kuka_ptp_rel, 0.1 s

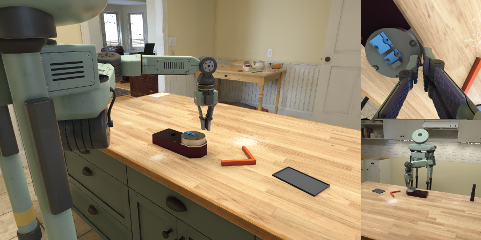R joints -54 104 91 92 76 88 -95, 765 71 874, 0 0 -100, 84 -54 0, 6. Torso joints 618. Base. Camera 0 -513 1222, 69 65 -32, 69 -73 -1

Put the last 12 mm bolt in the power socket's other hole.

PTP_REL {A1 -0.10, A2 -0.14, A3 0.15, A4 0.05, A5 0.15, A6 -0.17, A7 0.08}
GRIP(5.0)
